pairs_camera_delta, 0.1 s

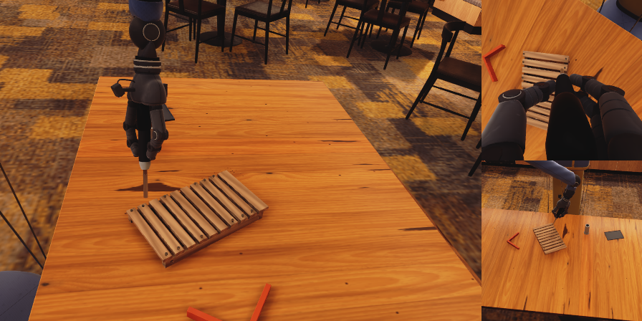R -221 -27 912, -7 96 28, -68 -25 69, 16, tips 0 -20 175, 15 22 178, -15 14 176. Base. Camera 708, 10 -81 -58

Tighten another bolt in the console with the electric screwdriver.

position x=+20 y=+3 z=-10 rotation rx=+7.8 ry=-0.5 rz=+3.7 grip=-15 thumb thumb_x=+0 thumb_y=+19 thumb_z=-8 index index_x=+0 index_y=-19 index_z=-7 middle middle_x=+0 middle_y=-9 middle_z=-4 | base forward=+0 left=+0 turn_left=+0.0
